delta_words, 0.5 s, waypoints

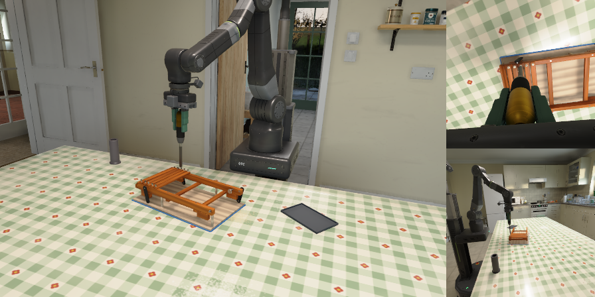R -141 278 1070, 0 100 0, 80 0 -60, 29. Base. Camera 504, 1 31 95, 100 -3 0

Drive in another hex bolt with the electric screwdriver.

R right 1 down 4 away 1 ccw 1 close 10 B500500500
